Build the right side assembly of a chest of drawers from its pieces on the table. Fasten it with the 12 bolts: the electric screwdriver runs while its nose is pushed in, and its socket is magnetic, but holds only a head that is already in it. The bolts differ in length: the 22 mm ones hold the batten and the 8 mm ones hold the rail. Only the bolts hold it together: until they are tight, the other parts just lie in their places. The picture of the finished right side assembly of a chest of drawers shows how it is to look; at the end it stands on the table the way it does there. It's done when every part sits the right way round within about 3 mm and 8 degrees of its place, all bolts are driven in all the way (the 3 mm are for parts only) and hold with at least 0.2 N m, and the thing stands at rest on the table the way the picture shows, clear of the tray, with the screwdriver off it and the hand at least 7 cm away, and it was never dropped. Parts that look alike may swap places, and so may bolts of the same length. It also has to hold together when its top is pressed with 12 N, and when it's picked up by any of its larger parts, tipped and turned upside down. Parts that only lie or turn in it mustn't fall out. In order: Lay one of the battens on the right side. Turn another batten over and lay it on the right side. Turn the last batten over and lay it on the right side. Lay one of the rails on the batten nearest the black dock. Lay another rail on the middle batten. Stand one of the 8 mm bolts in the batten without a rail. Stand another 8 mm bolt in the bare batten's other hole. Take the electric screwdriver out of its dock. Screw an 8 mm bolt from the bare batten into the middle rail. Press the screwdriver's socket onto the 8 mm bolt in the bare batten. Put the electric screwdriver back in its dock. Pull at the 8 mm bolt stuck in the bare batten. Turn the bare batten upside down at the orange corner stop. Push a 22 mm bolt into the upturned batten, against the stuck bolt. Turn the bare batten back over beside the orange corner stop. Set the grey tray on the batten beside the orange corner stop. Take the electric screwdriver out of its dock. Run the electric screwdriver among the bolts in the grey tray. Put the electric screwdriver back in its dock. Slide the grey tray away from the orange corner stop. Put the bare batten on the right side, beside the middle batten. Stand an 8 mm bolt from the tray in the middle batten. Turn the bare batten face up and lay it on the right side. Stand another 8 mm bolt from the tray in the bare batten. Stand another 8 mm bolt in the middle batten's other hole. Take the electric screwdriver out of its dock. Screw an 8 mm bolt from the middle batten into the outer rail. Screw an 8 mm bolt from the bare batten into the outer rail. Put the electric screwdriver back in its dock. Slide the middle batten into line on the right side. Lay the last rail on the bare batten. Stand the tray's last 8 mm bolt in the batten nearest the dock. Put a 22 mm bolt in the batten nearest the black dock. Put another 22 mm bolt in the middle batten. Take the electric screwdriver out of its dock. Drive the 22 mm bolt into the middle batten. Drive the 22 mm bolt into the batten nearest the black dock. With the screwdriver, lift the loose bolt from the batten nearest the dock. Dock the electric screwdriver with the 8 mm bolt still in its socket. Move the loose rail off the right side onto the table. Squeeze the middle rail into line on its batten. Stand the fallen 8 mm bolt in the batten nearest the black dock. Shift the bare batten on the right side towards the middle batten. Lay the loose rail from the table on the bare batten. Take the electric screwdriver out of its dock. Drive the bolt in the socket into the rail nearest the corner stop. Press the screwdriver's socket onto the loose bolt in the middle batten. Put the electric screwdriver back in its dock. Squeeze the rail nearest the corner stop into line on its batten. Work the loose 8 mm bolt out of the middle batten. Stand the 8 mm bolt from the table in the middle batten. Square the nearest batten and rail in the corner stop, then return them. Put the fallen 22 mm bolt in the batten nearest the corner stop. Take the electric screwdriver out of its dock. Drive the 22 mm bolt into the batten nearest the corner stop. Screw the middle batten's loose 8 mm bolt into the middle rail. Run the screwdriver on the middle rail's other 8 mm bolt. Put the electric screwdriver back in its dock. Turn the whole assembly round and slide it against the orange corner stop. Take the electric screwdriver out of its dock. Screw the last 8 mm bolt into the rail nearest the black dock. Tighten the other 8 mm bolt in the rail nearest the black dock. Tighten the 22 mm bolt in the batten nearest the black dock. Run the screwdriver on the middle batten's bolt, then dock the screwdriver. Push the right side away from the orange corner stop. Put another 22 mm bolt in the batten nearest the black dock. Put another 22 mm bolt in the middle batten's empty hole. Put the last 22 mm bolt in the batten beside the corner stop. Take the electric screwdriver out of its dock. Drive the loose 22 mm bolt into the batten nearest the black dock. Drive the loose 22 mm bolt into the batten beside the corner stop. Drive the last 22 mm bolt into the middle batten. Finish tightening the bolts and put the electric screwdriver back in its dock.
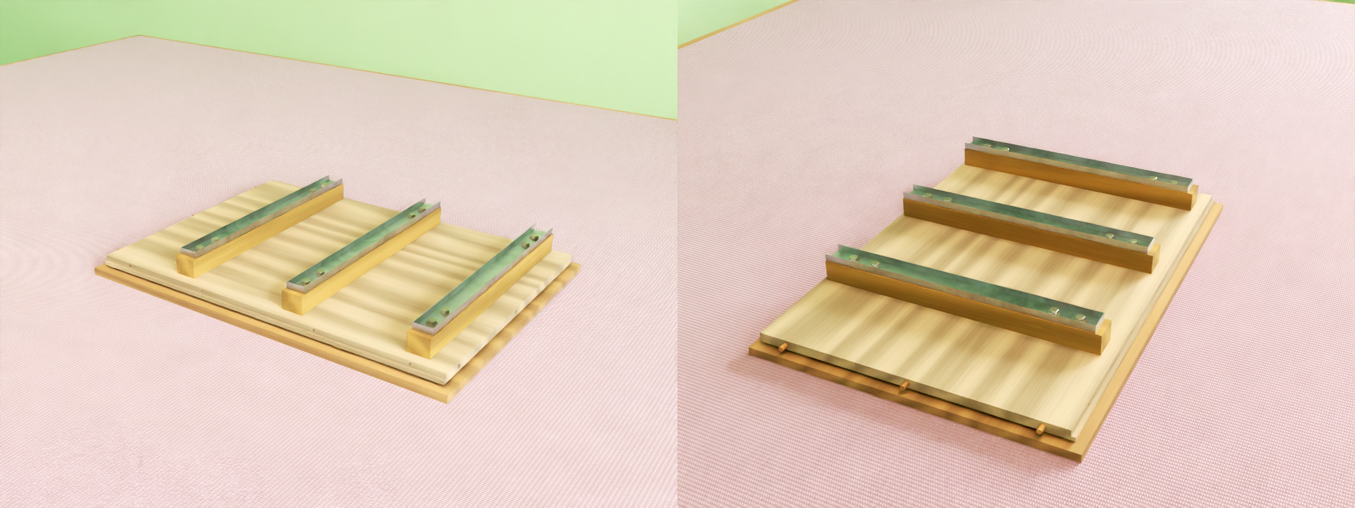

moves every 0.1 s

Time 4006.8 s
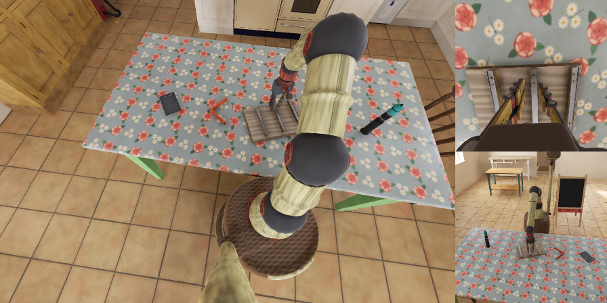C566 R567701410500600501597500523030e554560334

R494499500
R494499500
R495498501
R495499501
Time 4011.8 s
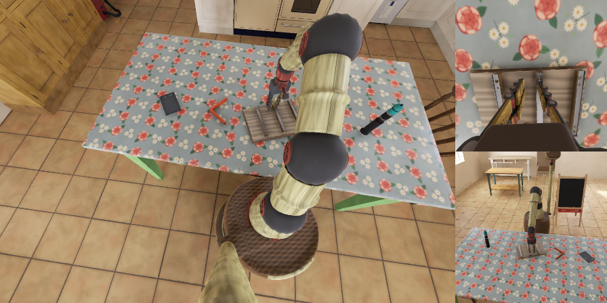C566 R563703411500600501597500523030e552561335

hold
R499499499
hold
R499500499
hold
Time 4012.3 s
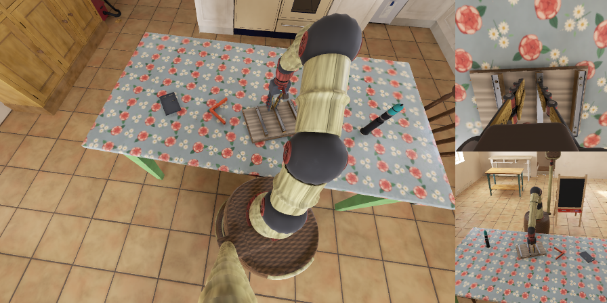C566 R563703411500600501597500523030e552561335

R500499499
R500499499
hold
R499500499
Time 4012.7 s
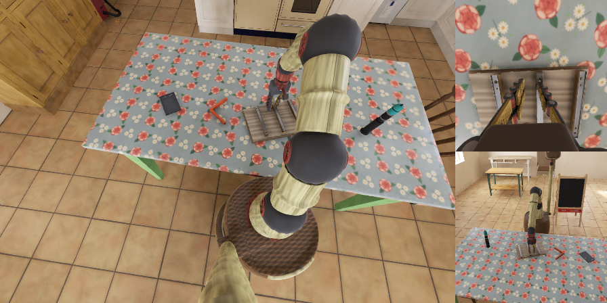C566 R563704411500600501597500523030e552561335

hold
R499498499
hold
hold
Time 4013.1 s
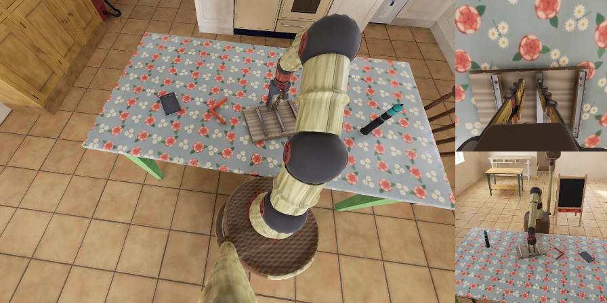C566 R563704411500600501597500523030e552561335

hold
hold
hold
hold
